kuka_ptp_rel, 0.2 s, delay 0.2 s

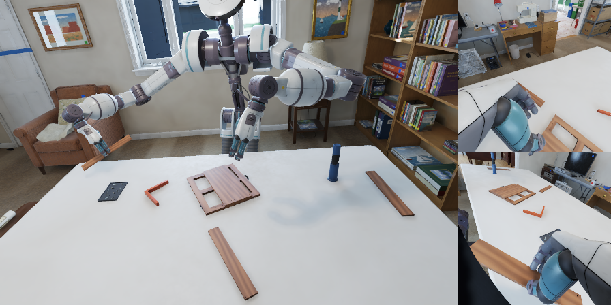R joints 18 59 12 81 87 -97 -57, 479 -655 129, -33 2 -94, 59 79 -19, 24, tips 21 39 152, 30 81 153, 6 86 154. L joints 77 57 -58 115 68 -73 71, 666 177 295, -20 -44 -87, -95 -12 28, 45, tips 21 -25 153, 30 -91 155, 6 -91 154. Torso joints 515. Base. Camera 1489 433 760, -83 -28 -49, -28 96 -9

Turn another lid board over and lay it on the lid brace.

R: PTP_REL {A1 2.92, A2 -1.62, A3 -2.89, A4 2.33, A5 -0.33, A6 -0.57, A7 11.98}
R: GRIP(9.0)
L: PTP_REL {A1 -3.03, A2 -0.19, A3 1.42, A4 -1.14, A5 3.18, A6 4.39, A7 2.57}
L: GRIP(45.6)
